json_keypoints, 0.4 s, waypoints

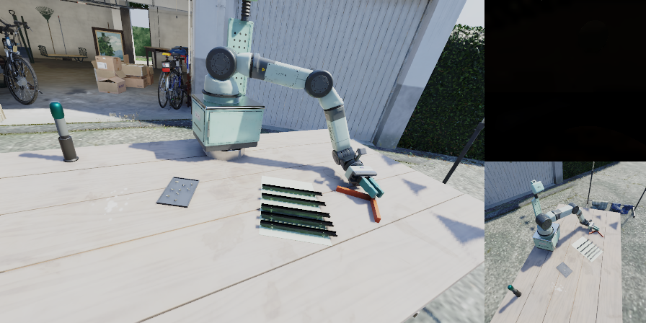R 522 365 45, 95 -26 -17, 26 97 0, 15. Camera 861 -373 451, -77 43 -47, 43 90 11
{"arm": {"points": [407.8, 396.2, 65.0, 517.4, 348.3, 44.8, 526.6, 382.5, 44.8]}}

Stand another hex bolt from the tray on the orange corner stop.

{"arm": {"points": [404.8, 396.1, 71.5, 514.9, 350.2, 51.3, 523.1, 380.5, 51.3]}}
